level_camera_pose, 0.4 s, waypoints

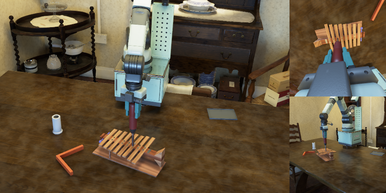R -18 837 1259, 0 100 -3, -90 1 44, 32. Camera 1072, 2 51 86, 100 -4 0
R496709565500600497410501544032

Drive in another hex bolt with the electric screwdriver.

R496708565499600497410500544000
